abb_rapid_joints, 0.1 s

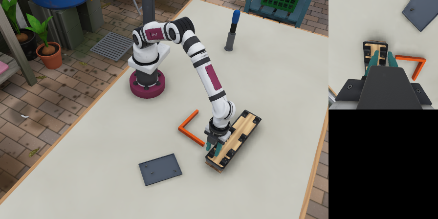R joints 28 49 79 -17 62 56, 430 -227 837, 0 0 -100, -98 18 0, 27. Camera 539 -804 1764, -31 55 -78, 87 49 1
MoveAbsJ [27.8,48.6,78.6,-16.9,61.6,55.9], vmax, fine, tool0;
g_MoveTo 27.0;

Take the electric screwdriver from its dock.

MoveAbsJ [27.8,48.5,78.5,-17.0,61.9,55.8], vmax, fine, tool0;
